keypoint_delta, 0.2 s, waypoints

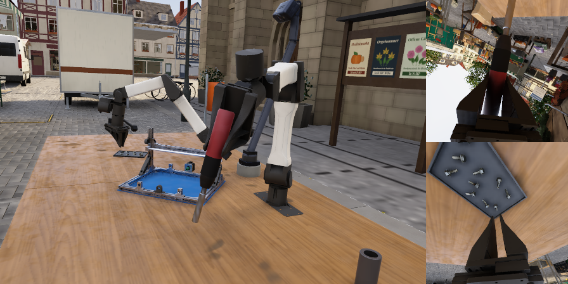R -433 364 1511, -15 99 9, -51 0 -86, 13. L 12 132 557, -40 29 -87, 91 19 -36, 31. Camera 408, 1 21 98, 100 -5 0

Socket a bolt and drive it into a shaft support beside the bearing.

R500500500500500500500500500 L470504513472499511493501510
